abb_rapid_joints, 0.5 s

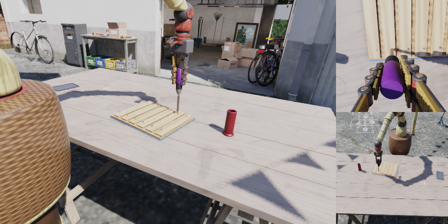R joints 27 31 29 71 0 50 -15, 636 -302 185, 0 0 -100, 20 98 0, 30. Torso joints 260. Base. Camera -214 -667 437, 82 40 -41, 46 -89 4
MoveAbsJ [26.5,30.7,28.9,70.5,-0.3,49.7,-15.1], vmax, fine, tool0;
g_MoveTo 29.9;
Set_torso [260.2];
Set_base [0.0,0.0,0.0];

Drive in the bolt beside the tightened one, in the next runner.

MoveAbsJ [26.5,32.1,29.2,69.9,-0.3,48.7,-15.0], vmax, fine, tool0;
g_MoveTo 0.0;
